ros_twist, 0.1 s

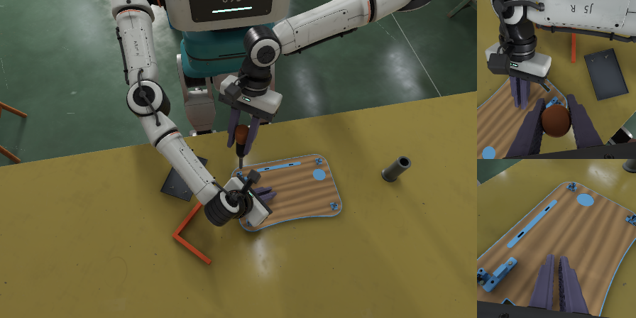R 527 48 27, -32 56 -76, 86 50 0, 8. L 449 -31 206, 29 -21 -93, -58 -82 0, 34. Base. Camera 806 -93 871, -43 7 -90, 16 99 0

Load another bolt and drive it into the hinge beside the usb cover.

right_twist: {linear: {x: 0.000, y: 0.000, z: 0.000}, angular: {x: 0.00, y: 0.00, z: 0.00}}
right_gripper: {position: 0.009}
left_twist: {linear: {x: 0.000, y: 0.004, z: -0.003}, angular: {x: 0.00, y: 0.00, z: 0.00}}
left_gripper: {position: 0.025}
cmd_vel: {linear: {x: 0.000, y: 0.000}, angular: {z: 0.00}}
